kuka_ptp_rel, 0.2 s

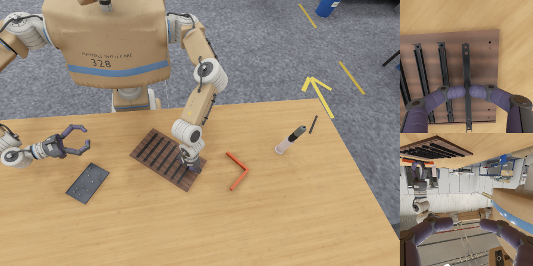R joints 80 48 -128 85 37 67 -12, 344 -143 909, -26 97 0, -97 -26 0, 36, tips 0 -26 130, 0 26 131. L joints 101 11 -127 61 -64 24 9, 492 231 785, -3 2 -100, 69 72 0, 4, tips 0 12 130, 0 -9 130. Torso joints 422. Base. Camera 782 116 1637, -46 20 -86, 20 97 12

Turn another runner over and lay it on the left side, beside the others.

R: GRIP(36.0)
L: PTP_REL {A1 -0.57, A2 -0.21, A3 -0.14, A4 -0.52, A5 0.33, A6 -0.14, A7 -0.09}
L: GRIP(0.0)
